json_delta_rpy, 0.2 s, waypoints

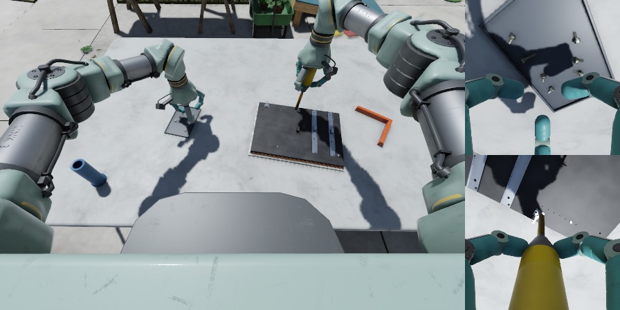R 660 -245 896, -2 0 -100, 22 98 0, 28, tips 0 -25 132, 18 10 132, -17 11 132. L 628 155 793, 7 -8 -99, 28 96 -6, 43, tips 0 30 133, 26 -15 133, -26 -15 133. Base. Head 0 59. Camera 96 0 1368, 52 0 -86, 0 -100 0

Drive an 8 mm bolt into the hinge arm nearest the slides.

{"right": {"position": {"x": -1.0, "y": 0.9, "z": -0.5}, "rotation": {"roll": -0.3, "pitch": -0.2, "yaw": 45.7}, "grip": 0.09, "thumb": {"thumb_x": 1.0, "thumb_y": 21.0, "thumb_z": -15.8}, "index": {"index_x": -26.1, "index_y": -18.1, "index_z": -25.0}, "middle": {"middle_x": 21.9, "middle_y": -13.0, "middle_z": -17.0}}, "left": {"position": {"x": 0.4, "y": -0.3, "z": 0.0}, "rotation": {"roll": 0.0, "pitch": -0.1, "yaw": -0.3}, "thumb": {"thumb_x": 0.0, "thumb_y": 0.3, "thumb_z": 0.0}, "index": {"index_x": 0.1, "index_y": 0.1, "index_z": -0.1}, "middle": {"middle_x": -0.1, "middle_y": 0.0, "middle_z": -0.1}}, "base": {"forward": 0.1, "left": -0.5, "turn_left": 0.0}}
